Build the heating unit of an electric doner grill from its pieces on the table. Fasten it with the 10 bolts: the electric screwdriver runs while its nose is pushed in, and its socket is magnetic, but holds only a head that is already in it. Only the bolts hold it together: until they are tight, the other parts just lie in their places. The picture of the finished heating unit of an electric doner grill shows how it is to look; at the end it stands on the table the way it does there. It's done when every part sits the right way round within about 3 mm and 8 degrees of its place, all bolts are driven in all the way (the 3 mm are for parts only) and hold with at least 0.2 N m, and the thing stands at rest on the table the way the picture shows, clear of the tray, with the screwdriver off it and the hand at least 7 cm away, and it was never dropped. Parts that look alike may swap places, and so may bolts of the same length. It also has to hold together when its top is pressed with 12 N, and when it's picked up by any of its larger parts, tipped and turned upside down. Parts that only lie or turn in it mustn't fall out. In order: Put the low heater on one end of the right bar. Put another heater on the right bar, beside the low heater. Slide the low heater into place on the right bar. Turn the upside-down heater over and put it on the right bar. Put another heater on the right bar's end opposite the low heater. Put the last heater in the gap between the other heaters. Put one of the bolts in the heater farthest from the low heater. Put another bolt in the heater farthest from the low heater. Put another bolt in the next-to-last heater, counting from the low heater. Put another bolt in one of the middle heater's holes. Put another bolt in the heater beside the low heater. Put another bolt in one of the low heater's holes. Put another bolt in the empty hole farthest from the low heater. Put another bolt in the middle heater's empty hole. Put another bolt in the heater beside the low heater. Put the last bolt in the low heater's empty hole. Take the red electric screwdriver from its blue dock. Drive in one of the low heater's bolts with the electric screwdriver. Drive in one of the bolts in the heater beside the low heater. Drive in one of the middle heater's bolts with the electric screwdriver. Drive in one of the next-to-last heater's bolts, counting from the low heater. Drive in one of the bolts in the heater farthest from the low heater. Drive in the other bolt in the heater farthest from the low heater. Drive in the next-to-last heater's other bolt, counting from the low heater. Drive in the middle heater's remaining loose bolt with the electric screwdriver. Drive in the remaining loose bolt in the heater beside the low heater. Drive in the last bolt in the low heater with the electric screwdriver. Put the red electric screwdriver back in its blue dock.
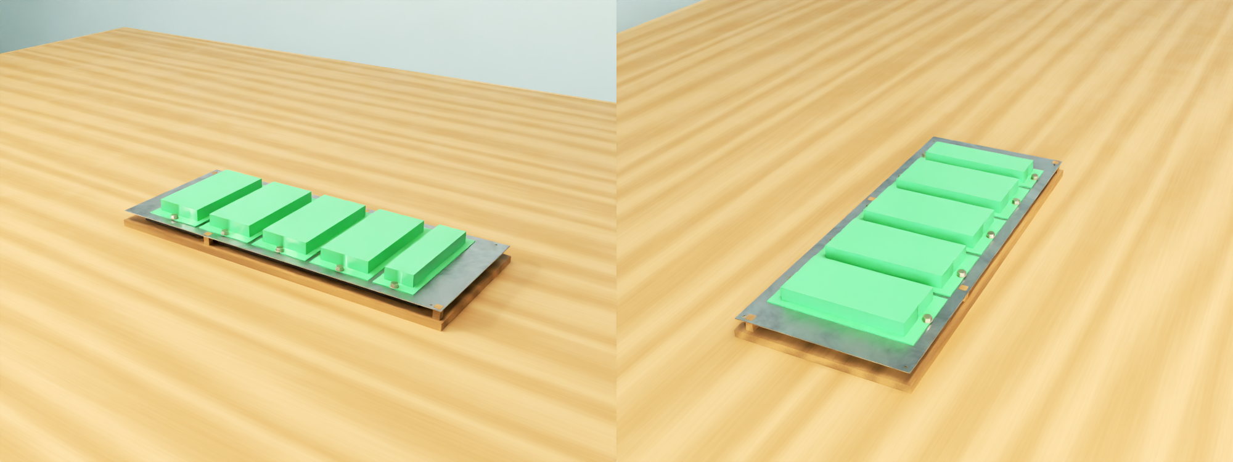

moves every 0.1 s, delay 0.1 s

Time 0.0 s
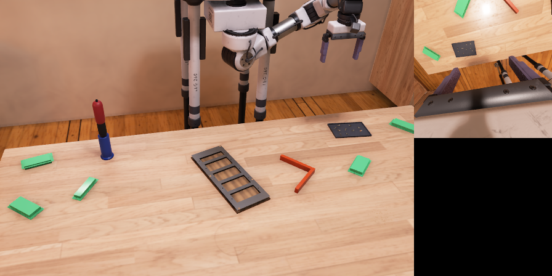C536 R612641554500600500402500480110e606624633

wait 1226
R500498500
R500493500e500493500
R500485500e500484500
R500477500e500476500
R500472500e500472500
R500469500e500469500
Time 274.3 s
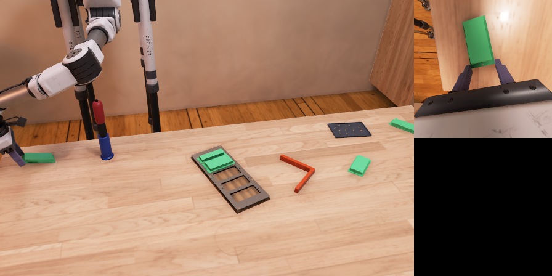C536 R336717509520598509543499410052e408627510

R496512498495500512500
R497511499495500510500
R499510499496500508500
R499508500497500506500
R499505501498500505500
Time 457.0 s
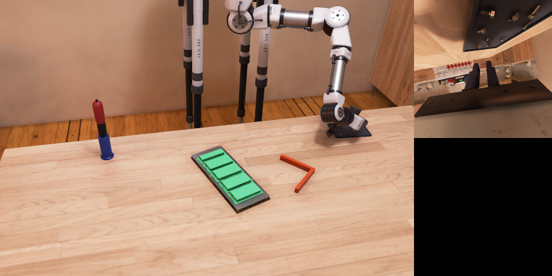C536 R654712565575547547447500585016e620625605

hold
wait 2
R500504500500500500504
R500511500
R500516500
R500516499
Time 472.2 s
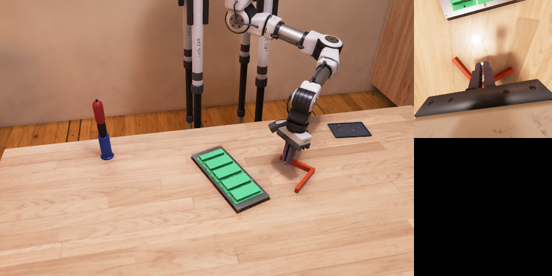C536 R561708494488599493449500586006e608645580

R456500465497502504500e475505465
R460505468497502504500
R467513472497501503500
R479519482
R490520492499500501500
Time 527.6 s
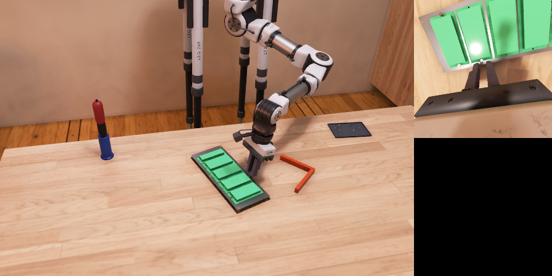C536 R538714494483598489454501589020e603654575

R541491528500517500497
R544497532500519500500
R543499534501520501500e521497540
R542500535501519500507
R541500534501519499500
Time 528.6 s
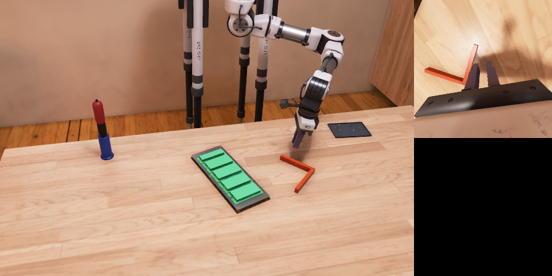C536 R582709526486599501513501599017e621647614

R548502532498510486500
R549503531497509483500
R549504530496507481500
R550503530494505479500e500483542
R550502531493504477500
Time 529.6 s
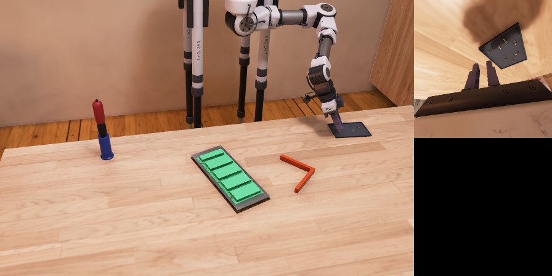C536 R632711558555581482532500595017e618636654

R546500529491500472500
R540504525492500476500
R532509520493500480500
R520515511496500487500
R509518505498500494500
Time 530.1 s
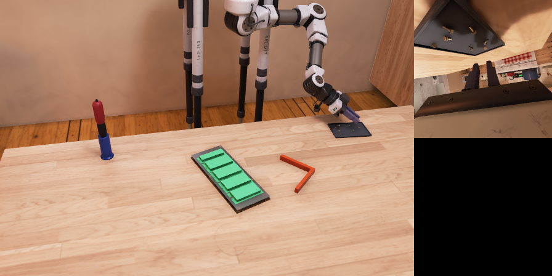C536 R652714570582550473531500595017e613644666

R502513500
hold
hold
hold
hold
hold
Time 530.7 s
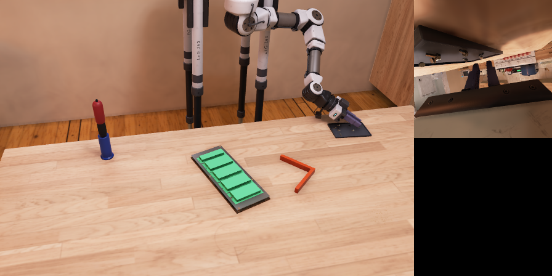C536 R653718571584547472531500595017e612646666

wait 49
R500503500500497500494
R501507500500493499500
R501509499501492499500
R501508499501494500500
R501505500500497500500
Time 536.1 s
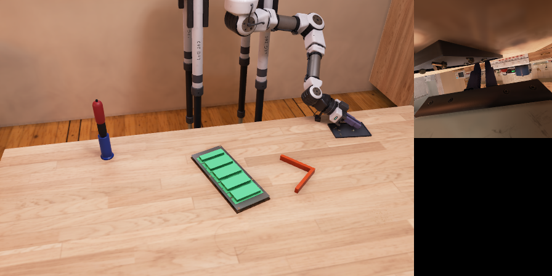C536 R654721570586547480523499597011e613651662

hold
R500501500500500500489
hold
hold
hold
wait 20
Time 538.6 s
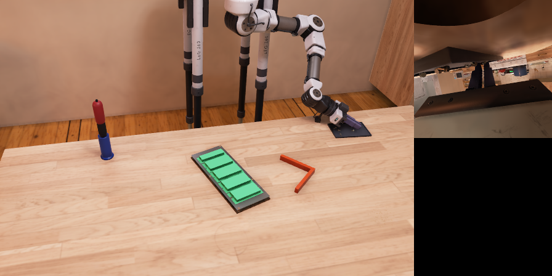C536 R654721570586547481522500598006e613652661

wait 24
R500498500
R500490501
R496481499501500502500
R485475493502500509500
R472477486503500516500
R459486480505500522500
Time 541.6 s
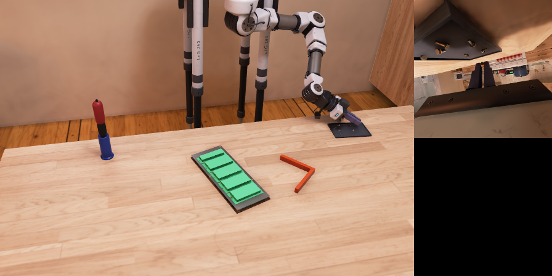C536 R650714569582554482522500598006e615645661

R452496478507500526500
R448499477507500529500
R447499477507500530500e508505474
R447499476506500529500
R447499474506500529500
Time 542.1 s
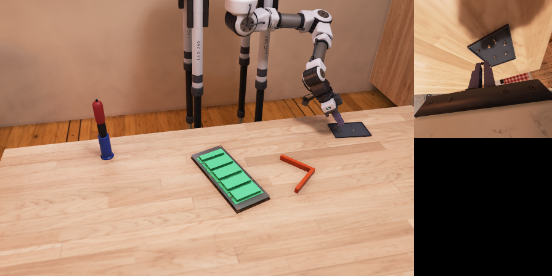C536 R625711558549587489523499597006e619645649

R447497472506499528500
R446496471506497526500
R446497472505496523500
R447498473504494521500
R448498473503493518500e496517464
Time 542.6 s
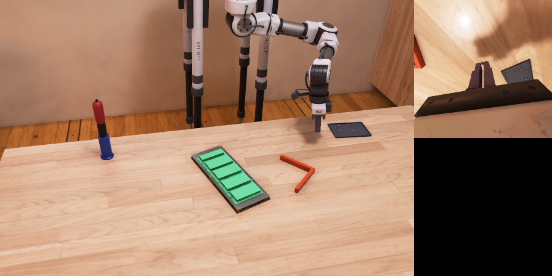C536 R598709544507600499519499598006e620653629

R449498473502491516500
R450498472501490513500
R450499472500489511500e493515466
R450499473499487508500
R450500474499486505500
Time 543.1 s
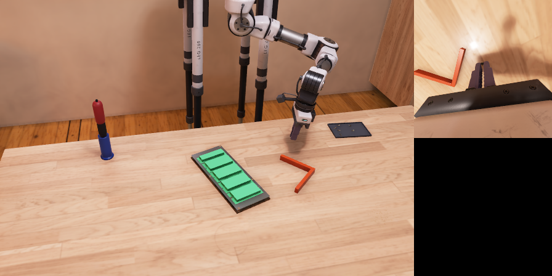C536 R572708530482598501502499600006e617661611

R453499473499485503500
R455498472500484502500e487505463
R454498472500483501500
R453499472499482500500
R451501472499482500500
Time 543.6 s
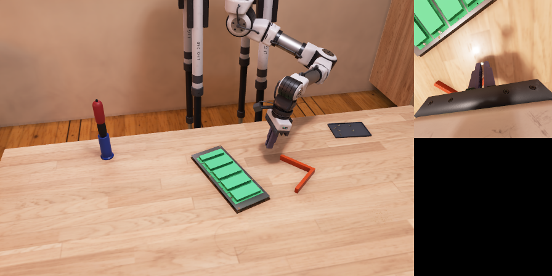C536 R548707516479598495474499597006e609664592

R454504474499484500500e478503462
R462511478500487500500
R474516484500490500500
R485519492
R493516497499498500500
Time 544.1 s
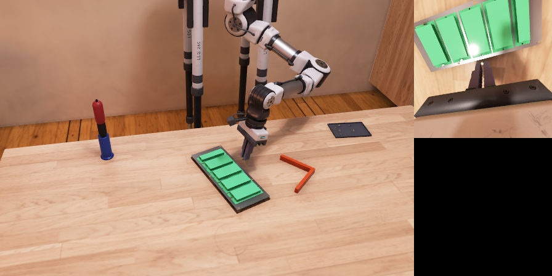C536 R529712505481598490452500588006e600667578

hold
hold
R501500500
hold
hold
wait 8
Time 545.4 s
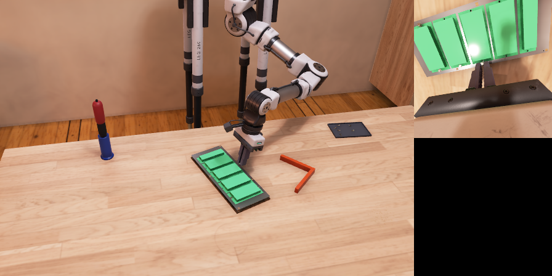C536 R528715505481598489452500587006e599669578

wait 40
R499503500
R499507500
R499508500
R500506500
R500504500
R500503500
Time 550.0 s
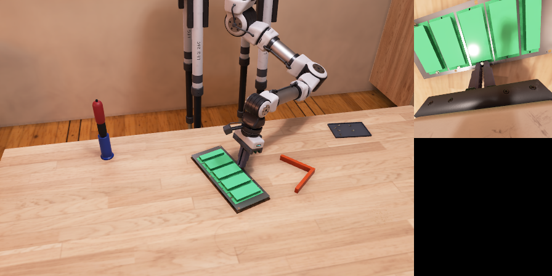C536 R528718505481598489452500587006e599670579

hold
R499501499
hold
R500500499
hold
R501500501
hold
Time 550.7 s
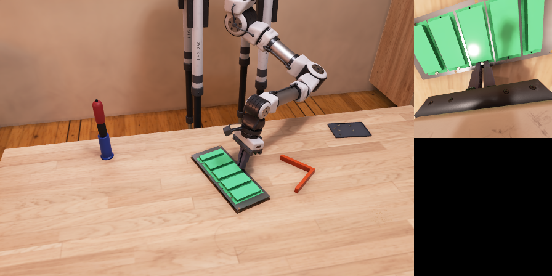C536 R528719504482598489452500587006e599670579

R499500501
R499500500
R499500499
R500501499
R501502499
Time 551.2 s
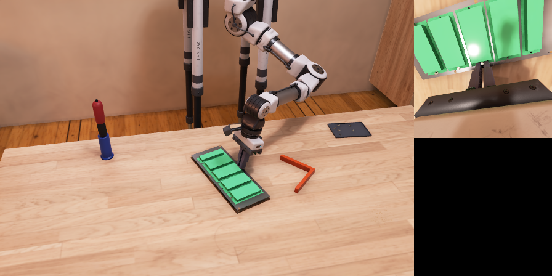C536 R528719504482598489452500587006e598670579

R501503500
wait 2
R499501500
R499502499
R499502498
R500502498
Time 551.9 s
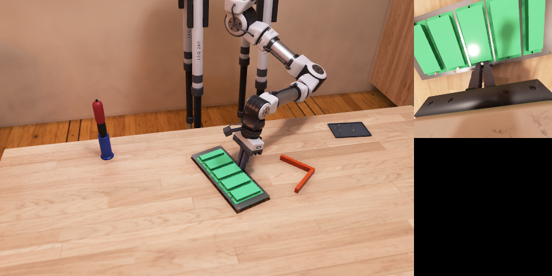C536 R528719504481598490452500587006e598671579

R501501499
R501502500
R500502501
hold
R499502500
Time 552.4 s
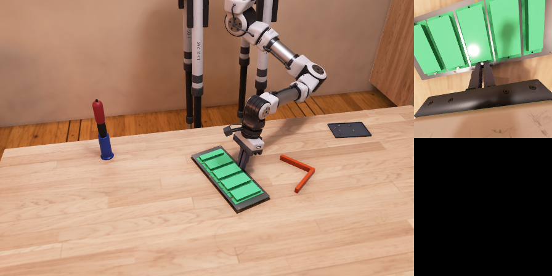C536 R528719504481598489451501587006e598671579

R499502499
R500502499
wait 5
R500502499500500500515
R500502499500500500510
hold
hold
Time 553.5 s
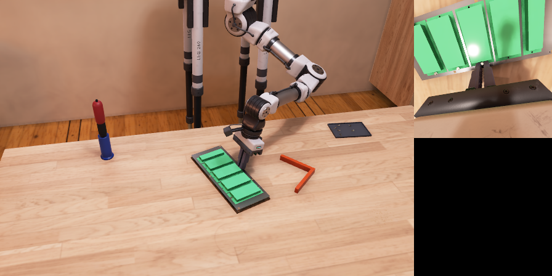C536 R528719504481598490452500588006e598671579

hold
hold
hold
hold
hold
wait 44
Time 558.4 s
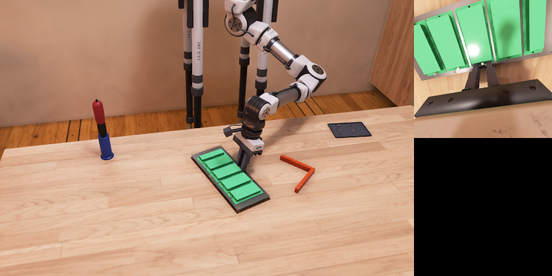C536 R528720504481598490452500588016e598671579

hold
hold
hold
hold
hold
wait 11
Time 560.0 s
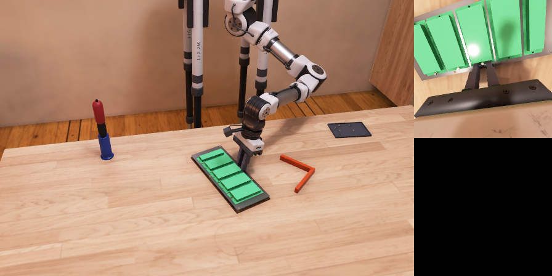C536 R528720504481598490452500588016e598671579

hold
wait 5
R501494501
R504485504500499500504e506491501
R515478510500496499500
R526476516501492499500
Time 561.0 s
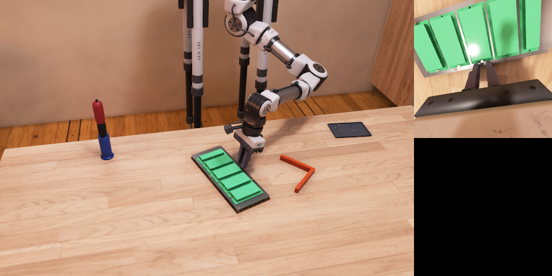C536 R529716505482598489451500587016e599669579

R538483521501487499500
R546493525502484498497
R551501527502483498500e521500544
R552503527502482498500
R552503530503482498500
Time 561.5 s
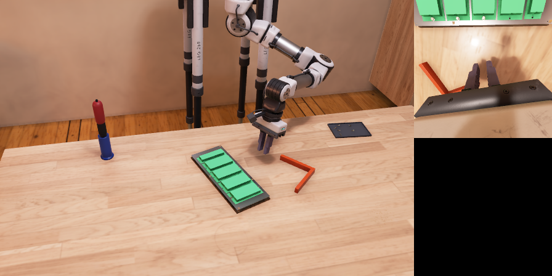C536 R553711518488598487428500570017e611668600

R551501532503482498500
R549501532503482499500e510498548
R548500530503482499500
R549501529503482499500
R550502529503482498500
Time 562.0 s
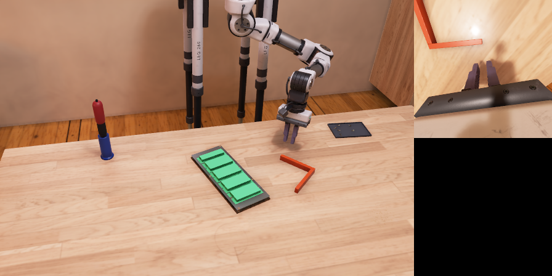C536 R579711534494599489410499544017e615668624

R550502531503482499500
R549502532503482499500e499496540
R549502533503483499500
R550502532503483499500
R552501532503482500500
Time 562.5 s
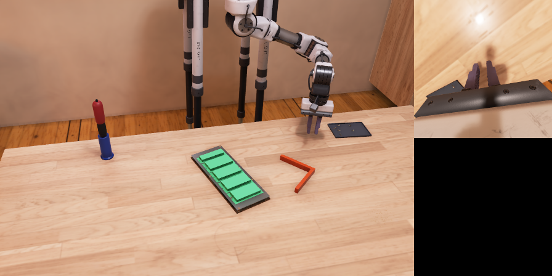C536 R604713550498600492401499514017e614667644

R552500531503482500500e495493528
R551499531503482500500
R550499530503482500500
R549500530503482500500
R548501529503482500500e498493514
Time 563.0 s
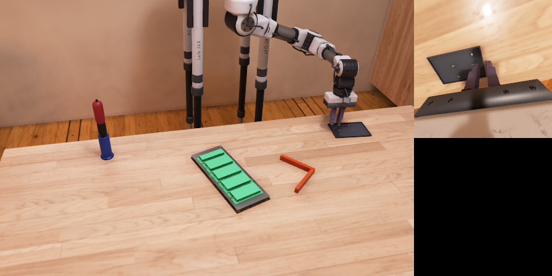C536 R630712565499600497402499482017e612664655

R542507526503484500500
R536513521502487500500
R523518513501492500500
R512520505501496500500
R504515501
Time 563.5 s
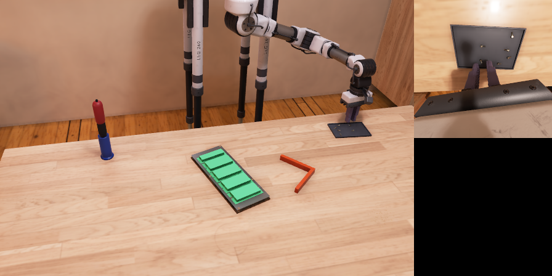C536 R645719574499600500407499463017e610665658

hold
hold
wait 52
R500500500500500500494
R500502500500498499500
R500505501500495499500
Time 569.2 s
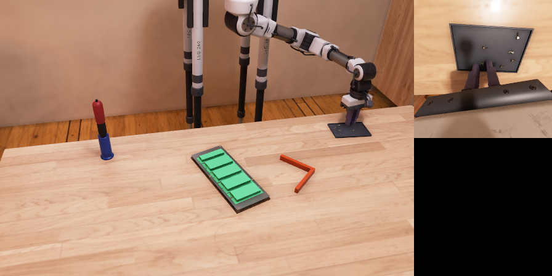C536 R646721574499600500407499463017e610666658

R500506501500496499504
R500505500500498500500
R500503500
R500502500500499500489
hold
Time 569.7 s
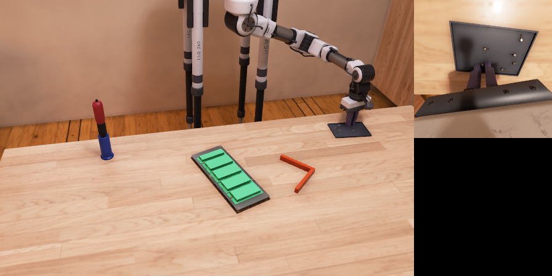C536 R646723575500600500409500459011e609667658

hold
hold
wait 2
R500499500500501500500
R500496500500504500500
R500492500500509500500
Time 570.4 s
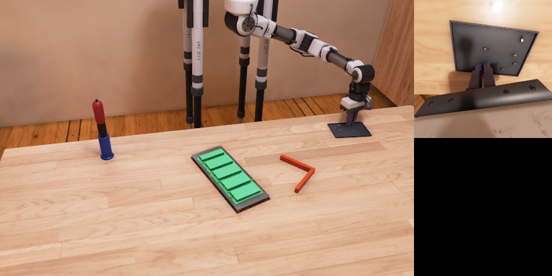C536 R646723575500600500409500459006e609667658

R500493500500517500500e504489502
R500496499500523500500
R501499499500527500500
R501500500500528501500
R501500500500528500500
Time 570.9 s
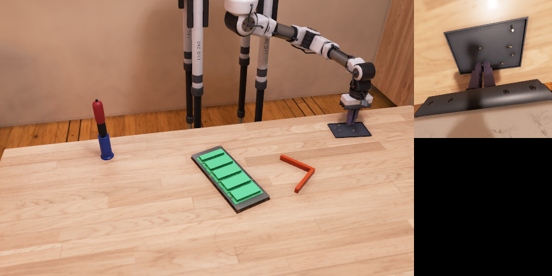C536 R646721574500600500400500493006e611662658

R501500500500527500500
R501500500500527500500e503491502
R501500500500528500500
R500500500500528500500
R501500499500528500500
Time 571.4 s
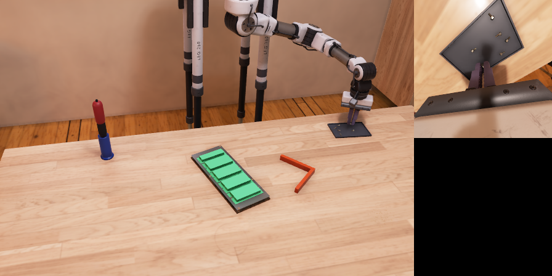C536 R646721574500600500409500541006e613659659

R501500499500527500500
R501500500500527500500e502491500
R501500500500528500500
R501500500500528500500
R501500499500527500500
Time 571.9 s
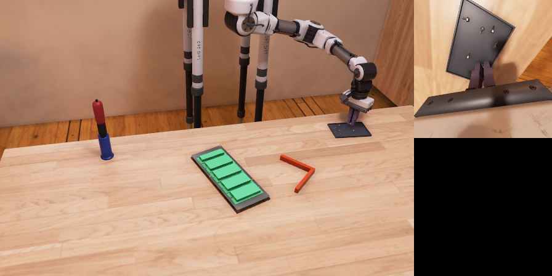C536 R646721574500600500439500579006e614655658

R500500499500524500500
R500504500500517500500
R500507500500509500500
R501506500
R500503500500501500514
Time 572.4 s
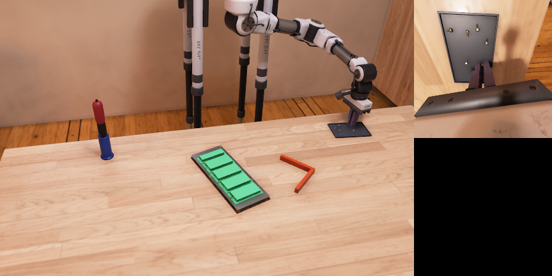C536 R647722574500600501466499594006e614655658

R500500500500501500507
hold
hold
R500499501500499500504
R500494501500499498500
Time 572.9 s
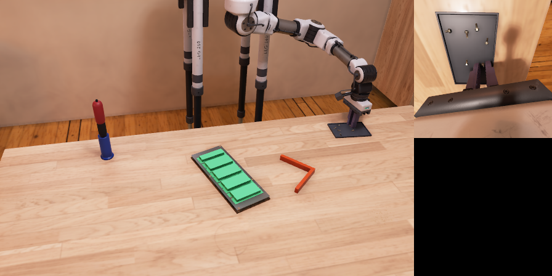C536 R647723574500600501466499594013e614655658

R500489501501500496500
R500491500504500488500e504486500
R501497500507500481500
R501500500509500475500
R501499500510500473500
